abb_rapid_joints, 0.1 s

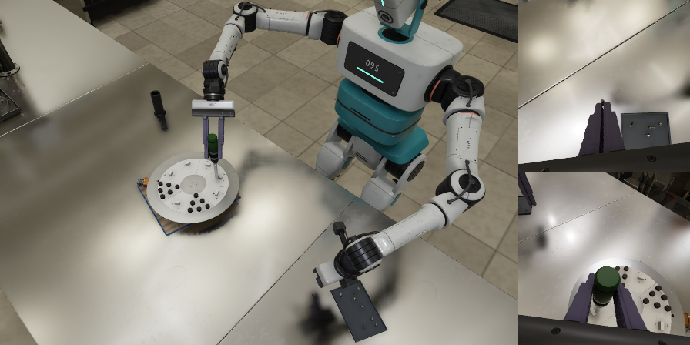R joints 92 55 -96 91 -75 41 -20, 615 -182 181, 46 54 -71, 76 -65 0, 30. L joints 77 37 -77 49 -86 84 -95, 601 297 65, 0 -28 -96, -96 26 -8, 2. Torso joints 323. Base. Camera 1028 515 1025, -43 -49 -76, -77 64 1
T_ROB_R: MoveAbsJ [91.6,54.7,-96.4,91.4,-75.4,41.4,-19.6], vmax, fine, tool0;
T_ROB_R: g_MoveTo 30.1;
T_ROB_L: MoveAbsJ [76.7,36.6,-76.5,49.4,-85.7,84.2,-95.3], vmax, fine, tool0;
T_ROB_L: g_MoveTo 1.8;
Set_torso [322.7];
Set_base [0.0,0.0,0.0];

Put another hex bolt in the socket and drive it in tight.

T_ROB_R: MoveAbsJ [91.1,54.6,-96.6,91.2,-75.5,41.1,-19.8], vmax, fine, tool0;
T_ROB_R: g_MoveTo 0.3;
T_ROB_L: MoveAbsJ [74.6,34.6,-72.8,48.6,-80.4,82.7,-91.9], vmax, fine, tool0;
T_ROB_L: g_MoveTo 0.0;
Set_base [0.0,0.1,0.0];
